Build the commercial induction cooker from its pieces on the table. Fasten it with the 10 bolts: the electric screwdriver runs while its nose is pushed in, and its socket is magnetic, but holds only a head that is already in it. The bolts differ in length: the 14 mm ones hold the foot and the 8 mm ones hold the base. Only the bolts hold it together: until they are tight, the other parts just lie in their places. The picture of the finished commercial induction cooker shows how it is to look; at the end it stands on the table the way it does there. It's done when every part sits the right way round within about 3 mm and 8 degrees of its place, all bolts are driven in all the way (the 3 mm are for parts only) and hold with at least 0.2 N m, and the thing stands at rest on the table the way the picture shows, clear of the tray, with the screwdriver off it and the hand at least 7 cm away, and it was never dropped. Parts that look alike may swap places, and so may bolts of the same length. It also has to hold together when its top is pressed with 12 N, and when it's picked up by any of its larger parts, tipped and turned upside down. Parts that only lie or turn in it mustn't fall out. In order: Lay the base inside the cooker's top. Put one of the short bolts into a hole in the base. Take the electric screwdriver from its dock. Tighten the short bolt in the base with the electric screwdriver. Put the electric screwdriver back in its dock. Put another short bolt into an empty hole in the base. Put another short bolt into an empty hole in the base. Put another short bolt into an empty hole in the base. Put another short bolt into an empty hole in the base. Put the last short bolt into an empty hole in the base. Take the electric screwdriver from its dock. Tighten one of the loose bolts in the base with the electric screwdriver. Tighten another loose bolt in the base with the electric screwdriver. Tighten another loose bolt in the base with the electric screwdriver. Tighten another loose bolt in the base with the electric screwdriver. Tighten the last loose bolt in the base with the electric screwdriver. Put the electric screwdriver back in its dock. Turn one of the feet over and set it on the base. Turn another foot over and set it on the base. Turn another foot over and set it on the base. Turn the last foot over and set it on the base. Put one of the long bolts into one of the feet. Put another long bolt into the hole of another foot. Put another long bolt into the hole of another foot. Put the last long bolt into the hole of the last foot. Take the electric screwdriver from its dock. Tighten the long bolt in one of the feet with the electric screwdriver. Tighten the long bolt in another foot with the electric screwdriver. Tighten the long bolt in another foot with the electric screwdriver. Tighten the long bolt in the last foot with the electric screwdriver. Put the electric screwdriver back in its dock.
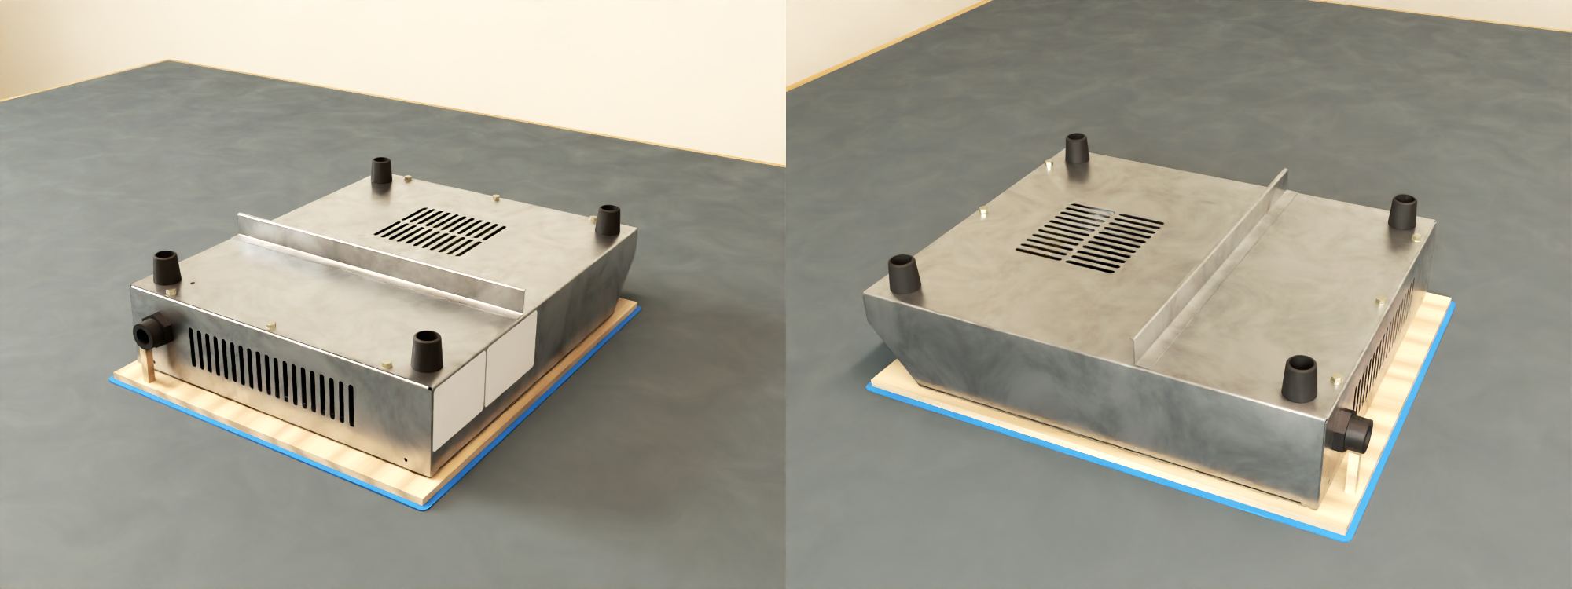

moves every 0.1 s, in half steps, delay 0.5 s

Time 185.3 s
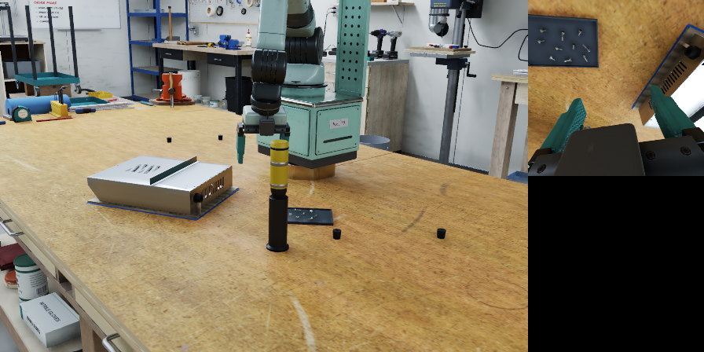C516 R502579552493597525402498480090e511454584

R538508480
R524508489502496499500
R512506496
hold
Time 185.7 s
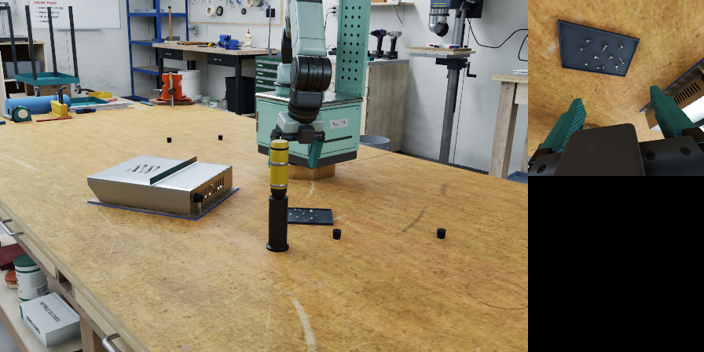C516 R520580543487594531407499464090e522460577

hold
hold
hold
hold
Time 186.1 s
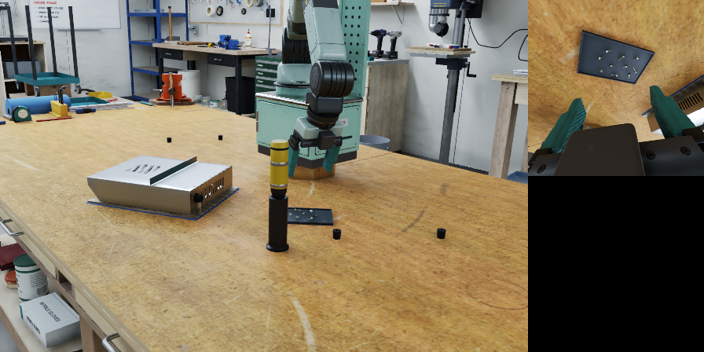C516 R528581540485593533409500458090e527465573

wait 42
R500500500500500500460
R500500500498504504460
R498502501497508505460
R500504503492518509460
R498506504485528514460
R499506506480538520460
R498508507478544524469
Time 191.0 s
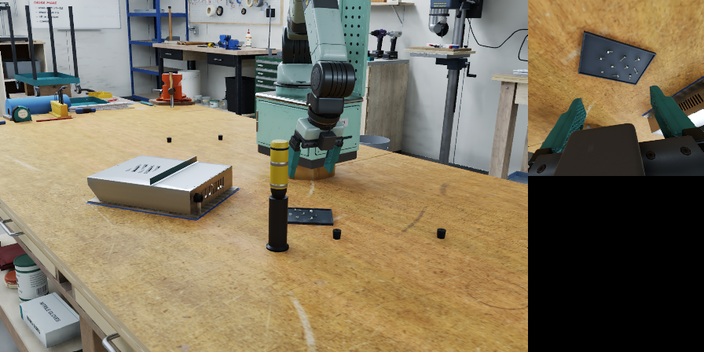C516 R528581540485593533409500459090e527465573

R498510507477546526500
R496510508477548526500
R498510507477548526500
R498510504478546524500
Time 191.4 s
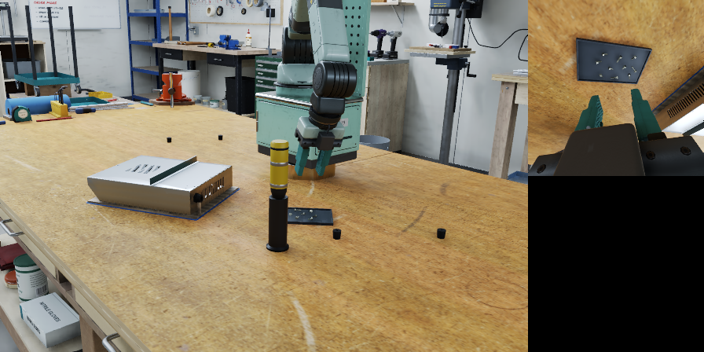C516 R528582541482594528404490473034e530464574

R498512504477546526500
R497510505477546526500
R498510504477546526500
R498512507477548526500
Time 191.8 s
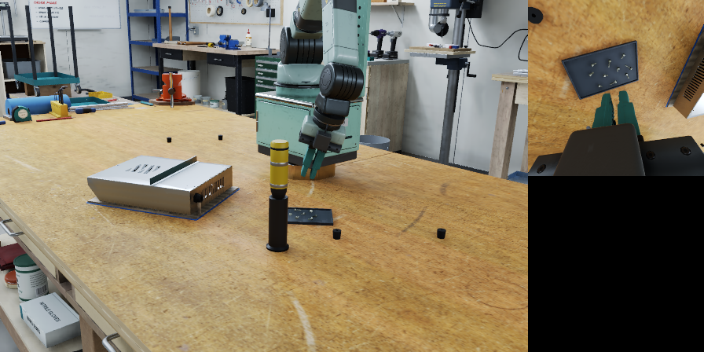C516 R527584542473594520405471509010e540462576

R497512505477548526500
R497512505477548526500
R497512505477546526500
R498514507477546526500
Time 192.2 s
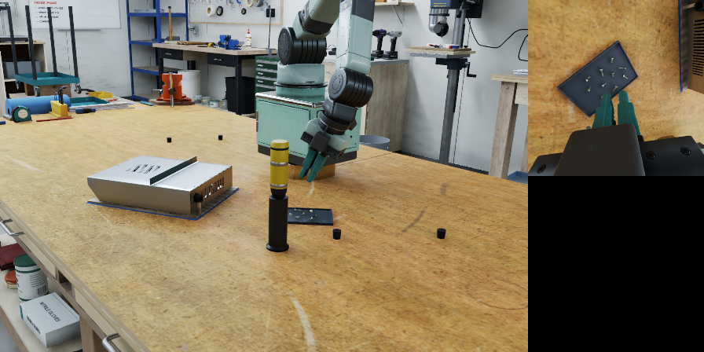C516 R527586543462591516420459544010e553464578

R498514507477546526500
R498514507477546526500
R499514506477548526500
R498516507477548526500
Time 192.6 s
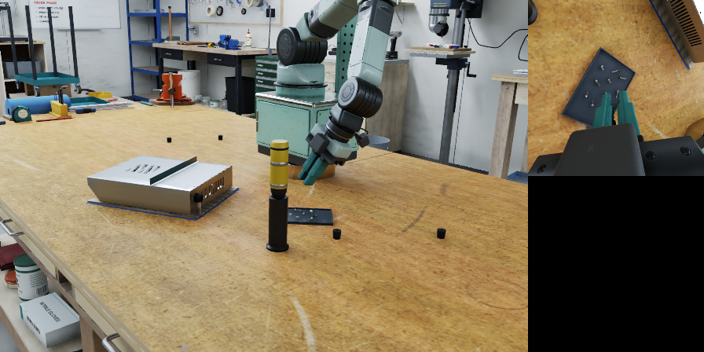C516 R526589544451586516449457574010e566470579

R498518507477546523500
R497520505478546524500
R497520505478544524500
R497524505478542524500
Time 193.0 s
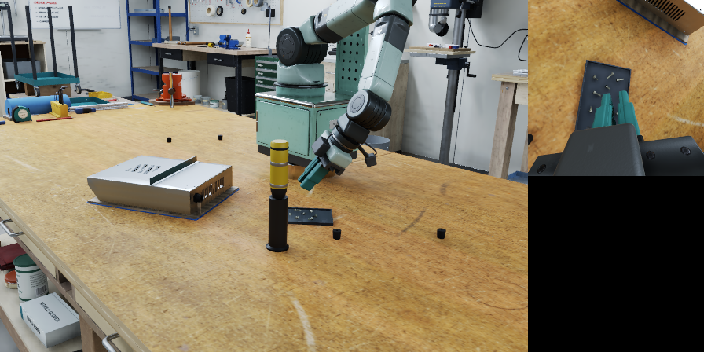C516 R525592546442579521485465592010e577480580

R497524505480536520500
R498526504485530517500
R500522503490520510500
R500520503497510505500
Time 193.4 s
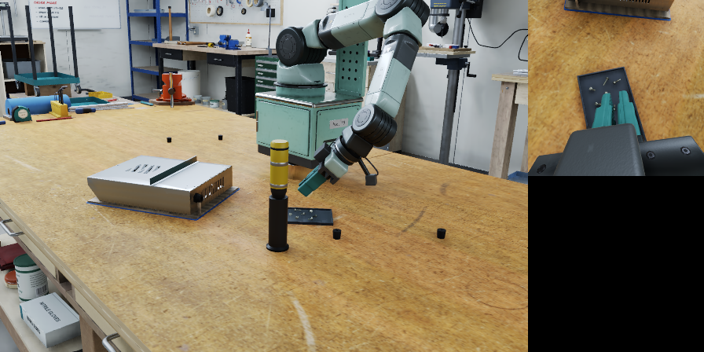C516 R525596547437572529523481596010e584491580

R500512500498504501500
hold
hold
hold
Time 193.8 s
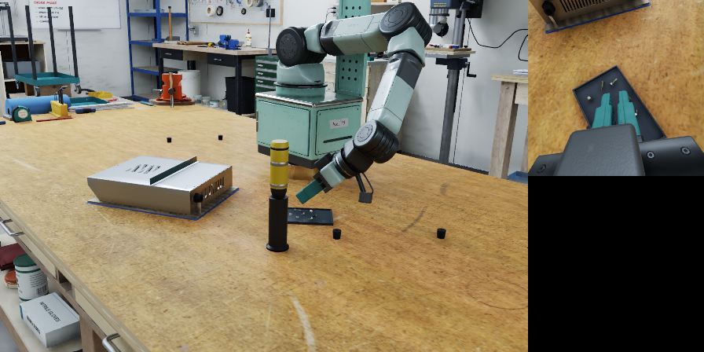C516 R524601548435567536547498588010e587503579

hold
hold
hold
hold
hold
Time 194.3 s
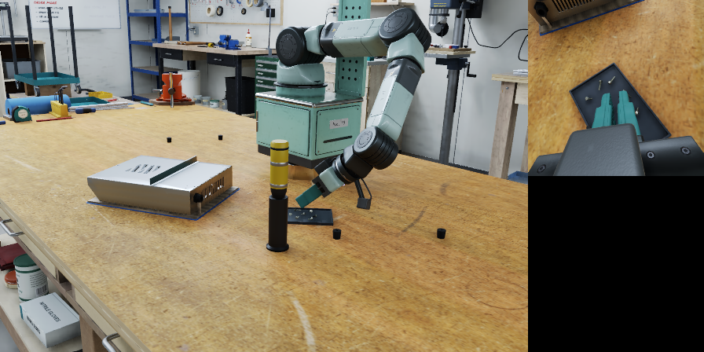C516 R525603548436567537550500587010e586506579

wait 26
R500504500
R499510498
R499518498
R500520500
R500518500
R500512500
R500508500
R500506500
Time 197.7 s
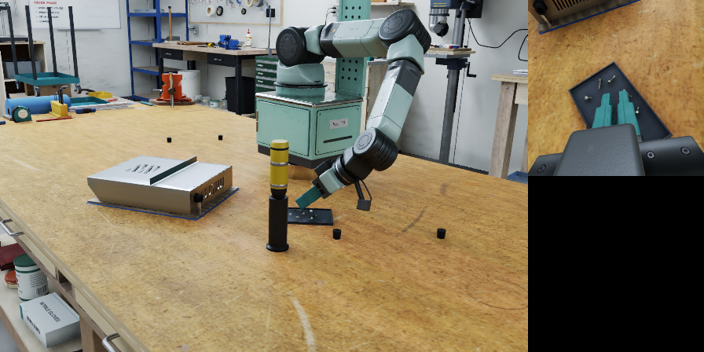C516 R524605547436567537550500587010e586507578

hold
hold
R499500498500500500490
hold
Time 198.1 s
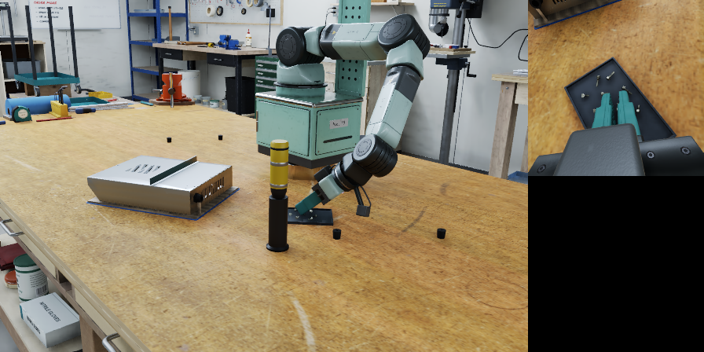C516 R524607548436567537550500587010e586509578

hold
hold
hold
hold
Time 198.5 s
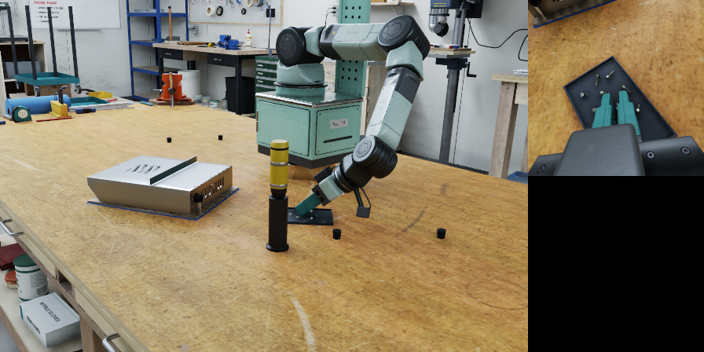C516 R524608548436567537550500587010e586510578

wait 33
R501496502
R501490502
R496476501
R488460501
R467448506496498495500
R437446514495498491500
R416454520493498488500
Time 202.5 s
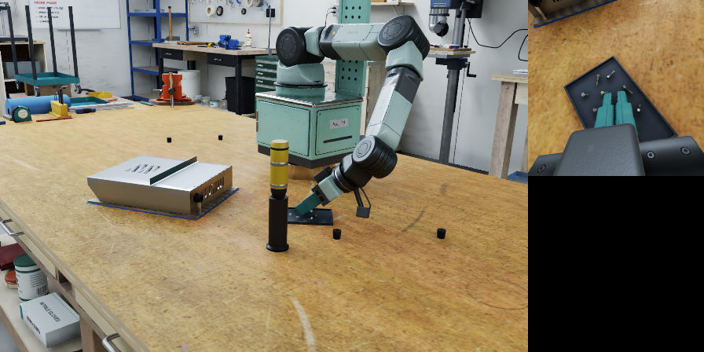C516 R524608547436567537550500587006e586510578

R409460523492498486500
R408466521492496483500
R405470518492496483500
R404474517490498485500
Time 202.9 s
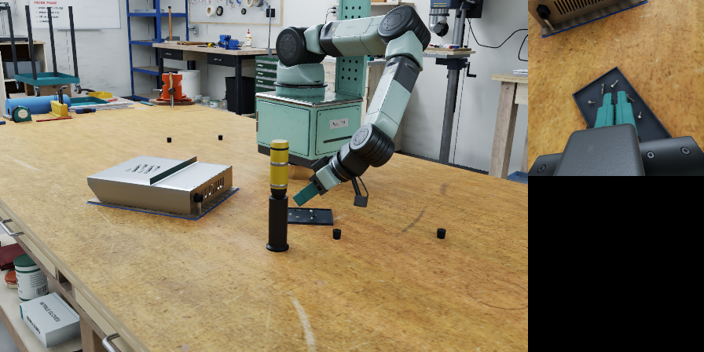C516 R519599548437569535549500587006e584499578

R404478519490498485500
R405482518492496483500
R404484519492496483500
R401482519491496482500
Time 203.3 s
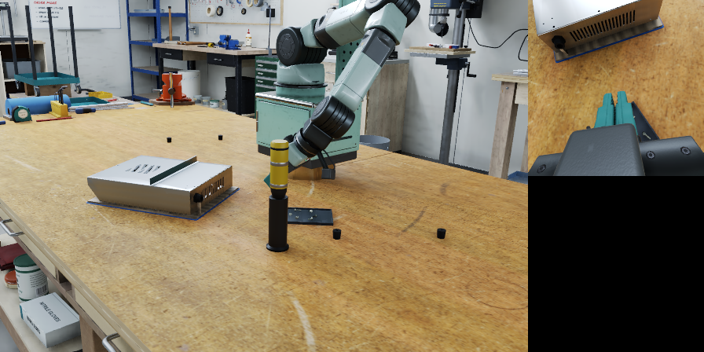C516 R503592552443576531547500588006e575487575

R404484519491496482500
R404484519491496482500
R405488518492496483500
R408490519492498483500
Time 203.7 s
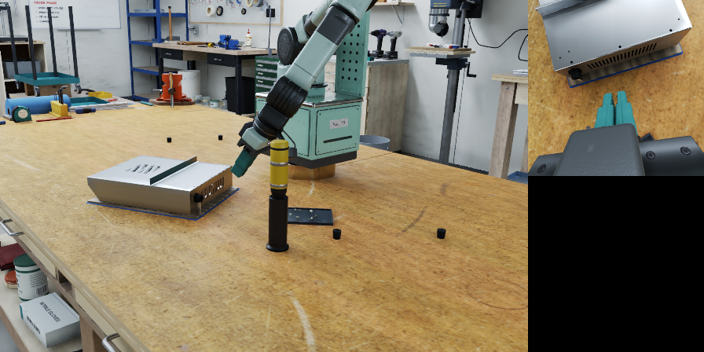C516 R480587557453585524545499589006e549473571

R406490520491498482500
R409494520491496482500
R405496521491496482500
R402500521492496483500
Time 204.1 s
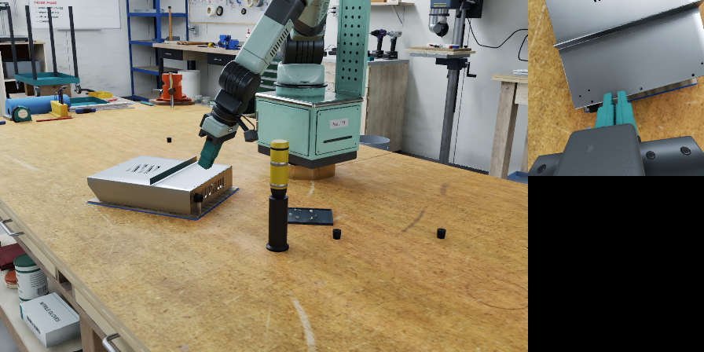C516 R463584560463591518543499590006e528465573

R402500524492496483500
R404500524491496482500
R403500522491498482500
R399504520492498481500
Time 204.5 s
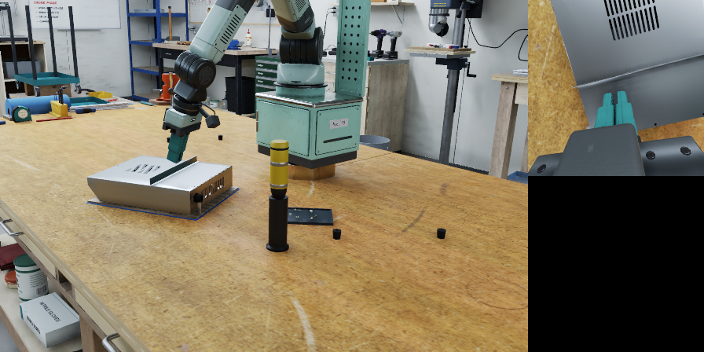C516 R444582564475596512541499591006e503461581

R399508520494496482500
R404514519493496485500
R412520518492498486500
R428528515494498489500
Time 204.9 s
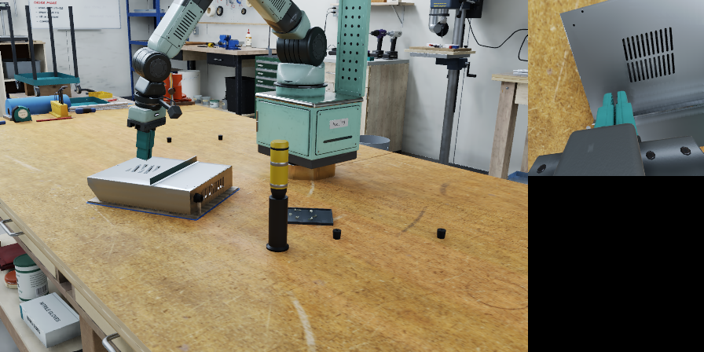C516 R424582569487599506538500593006e480464591

R446530512497498492500
R467530506
R484524502499500498500
R494516502
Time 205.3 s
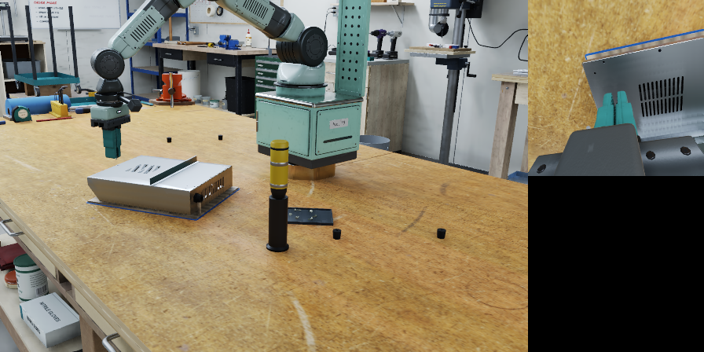C516 R403583573500600501536499593006e462475601

hold
hold
hold
hold
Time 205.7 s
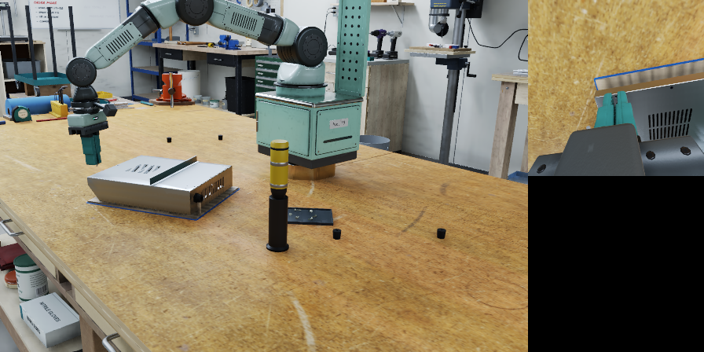C516 R391589576506600498535500594006e452490605

hold
hold
hold
hold
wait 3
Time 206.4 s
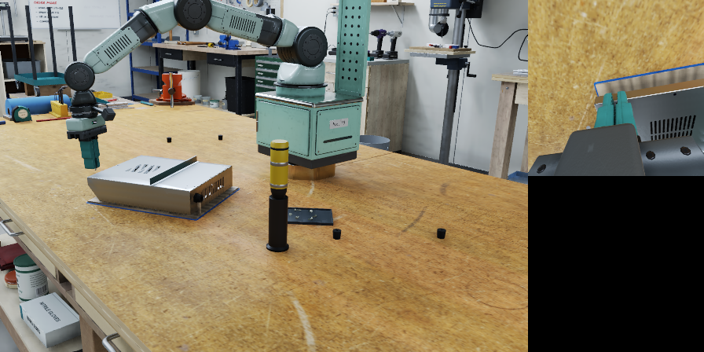C516 R391591576506600498535500594006e452492606

hold
R500502497
R505504496
R506506495
R508508497
R506510498
hold
R500504500
R500504500
hold
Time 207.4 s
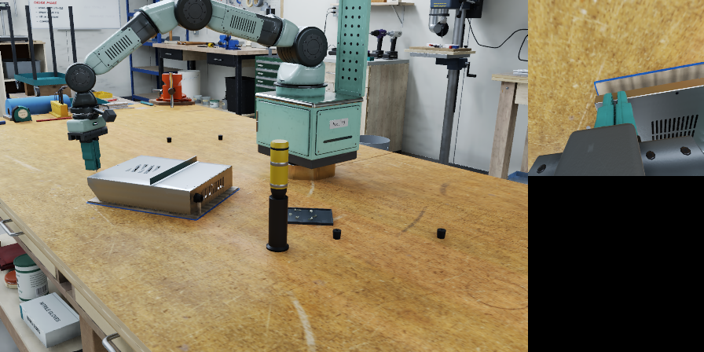C516 R391592575506600498535500594006e452492605

hold
R500502500
hold
hold
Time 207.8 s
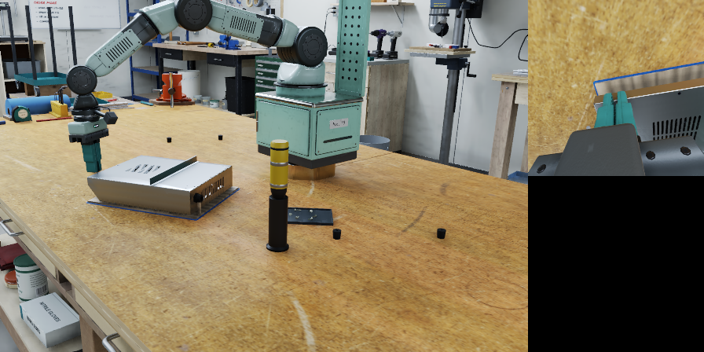C516 R392593575506600498535500594006e452492605

R500502500
hold
R498504501
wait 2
R500504503
hold
R500506503
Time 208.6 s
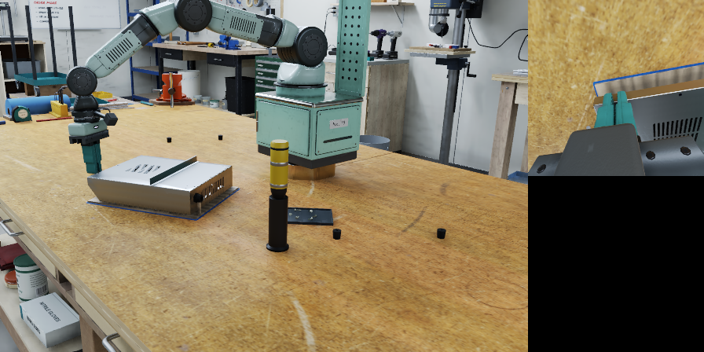C516 R392594575506600498535500594006e452493605

R500500500
hold
hold
hold
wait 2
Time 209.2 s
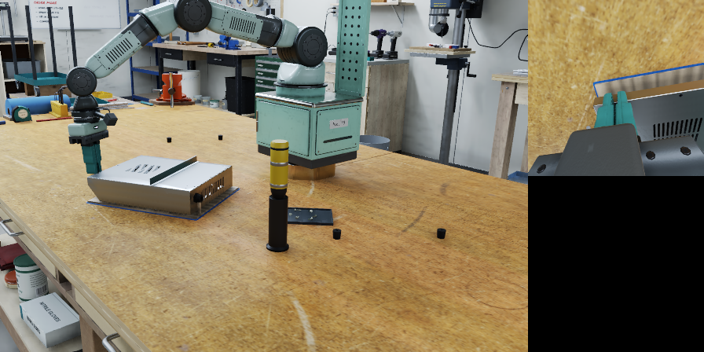C516 R392594575507600497535500594006e452493605

hold
R500500500500500500514
R498500501500500500506
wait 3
R500498500
R500494500
R502488499
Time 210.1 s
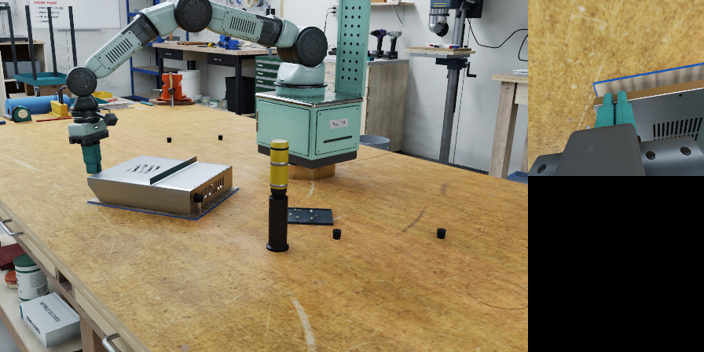C516 R392594575506600498535500594015e452493605

R502484499
R500486500
R500492500
hold
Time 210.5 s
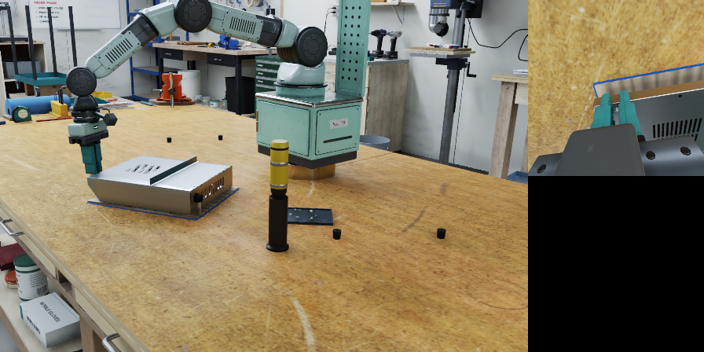C516 R392594575506600498535500594012e452493605

hold
hold
hold
hold
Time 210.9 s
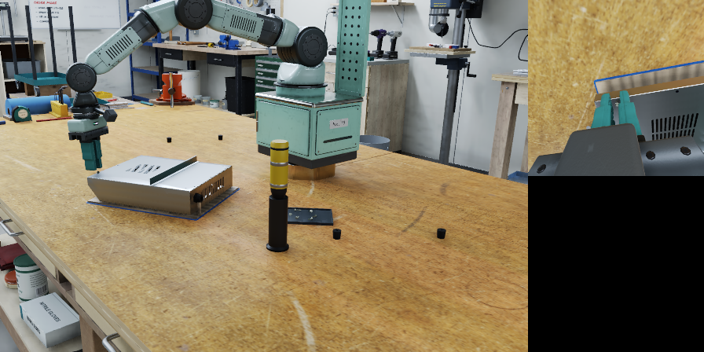C516 R392591575506600498535500594012e452491605

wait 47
R500496500500500500540
R500484500500500500540
R503466498500498500540
R512440493500498500540
R522422486500496500500
R540414474500492500500
R559418464500486500500
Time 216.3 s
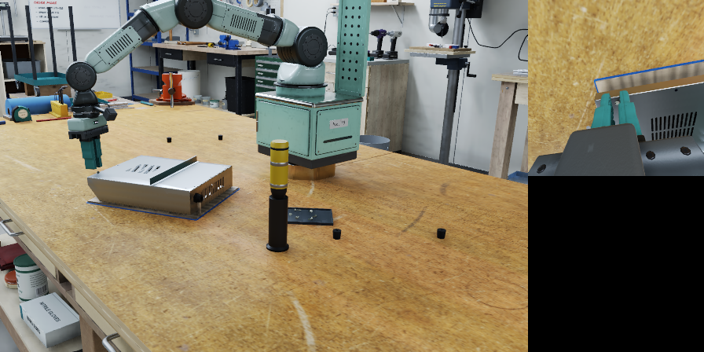C516 R392590575506600498535500594013e452491605

R569428459501484502500
R576434454501482502500
R581444452500480500500
R583450450500478500500
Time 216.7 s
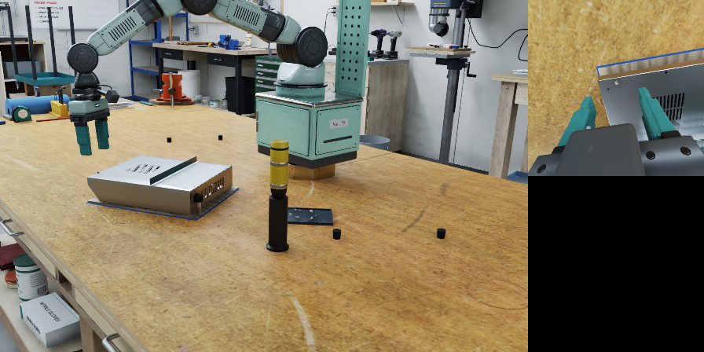C516 R395577573506600498533500594060e456482605

R585458446500476500500
R587464445501476502500
R588468444501476502500
R589472445500478500500
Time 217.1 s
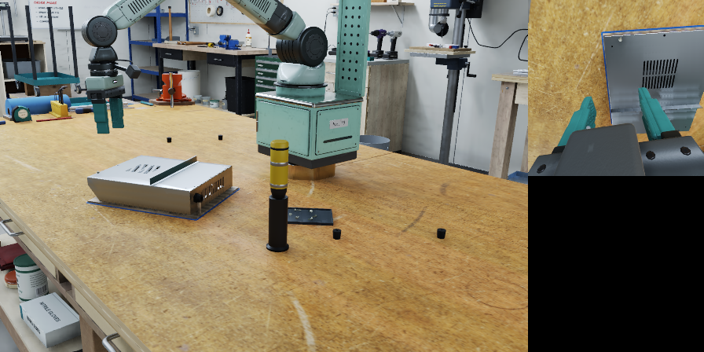C516 R410563564505600499521500598060e467467602

R593476443500476500500
R593478443501476502500
R594480439501474502500
R593484443500476500500
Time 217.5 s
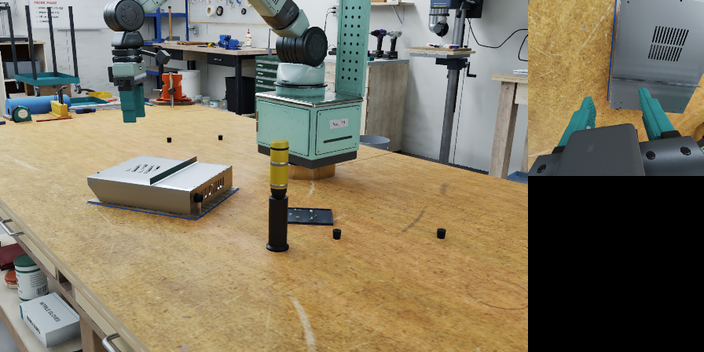C516 R428554553504600500504500600060e478457600

R594486442500476500500
R593488443498476501500
R594494442498474501500
R594496442498474501500
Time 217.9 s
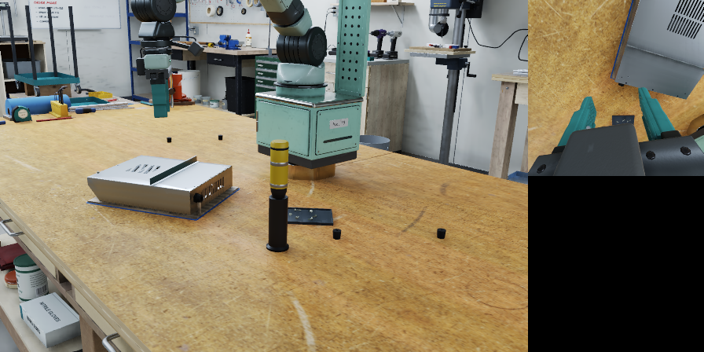C516 R447549541503600501487500599060e489452597

R593498443501476502500
R593498443500476500500
R594502442498476501500
R593504440498476501500
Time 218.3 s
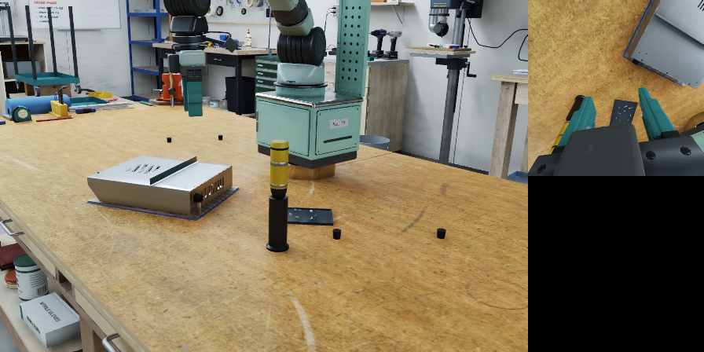C516 R468546528502600501467500595060e500450592

R591510444498476501500
R589514448500478500500
R572518459500484500500
R555518467498488501500
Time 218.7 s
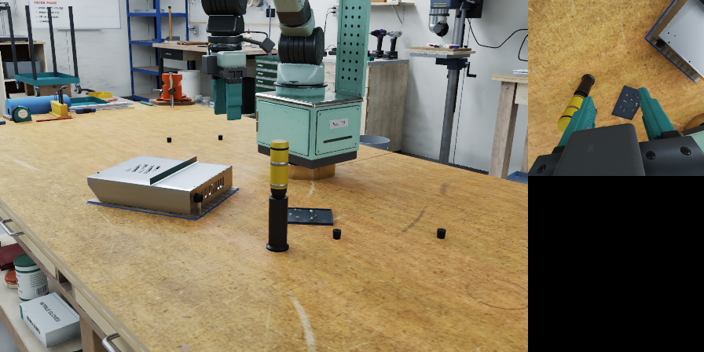C516 R485546517501600501453500588060e506452588

R534516479
R519514488500496500500
R505508496
hold
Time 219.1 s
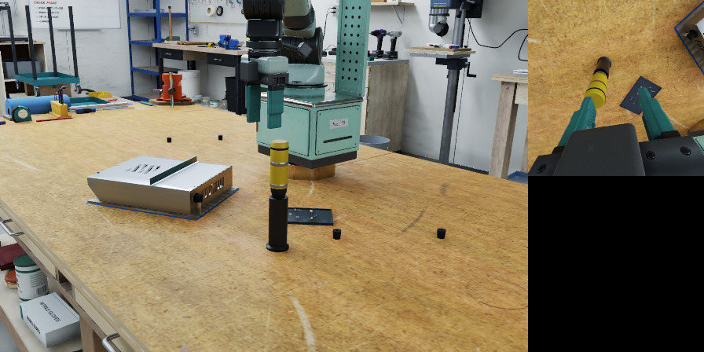C516 R505549505500600501439499579060e515458579

hold
hold
hold
hold
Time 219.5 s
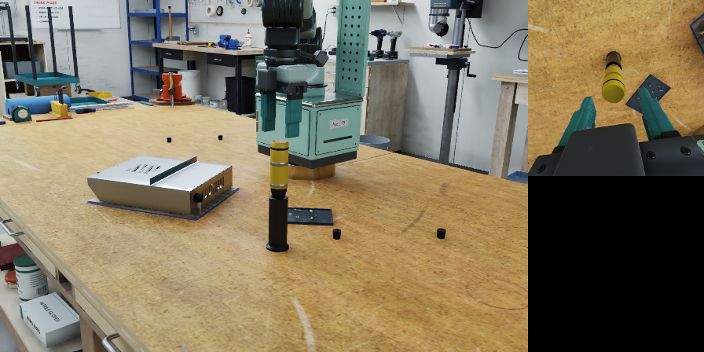C516 R510551502500600501436499577060e517461577

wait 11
R500506497
R498512494
R498526494
R496538495
R498548497
R497554500
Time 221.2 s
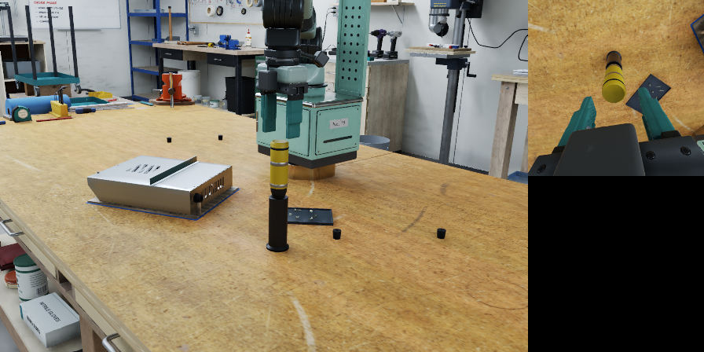C516 R510552502500600501436499577060e517461577

R497550500
R498546501
R500536500
R500528500
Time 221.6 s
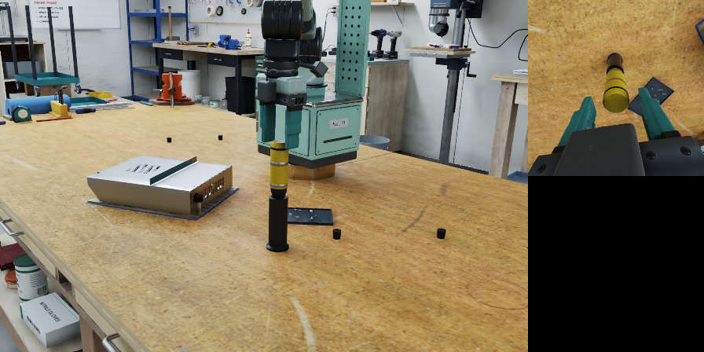C516 R510558501500600501436499577060e517464575

R500516497
R502508499
R500502500
hold
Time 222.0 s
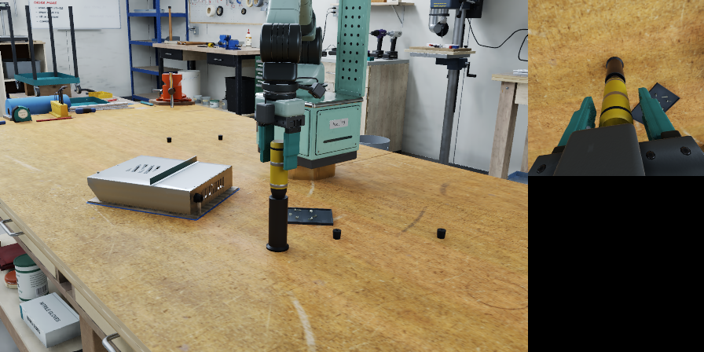C516 R509568501500600501436499577060e516469572

R500500500500500500460
R500500500500500500460
R500500500500500500460
R500500500500500500460
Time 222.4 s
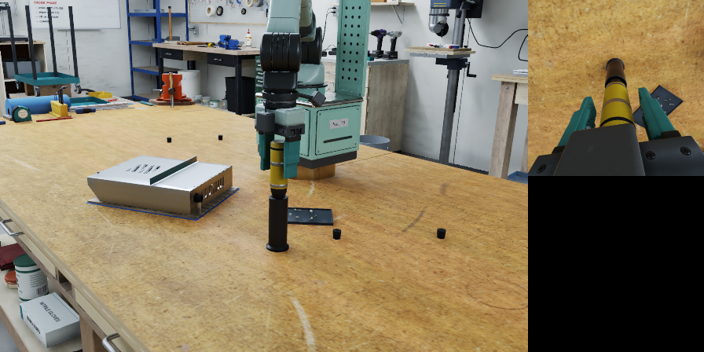C516 R509571501500600501436499577060e516471571

R500500500500500500460
R498500501500500500490
R498500501500500500490
R500500500500500500490
hold
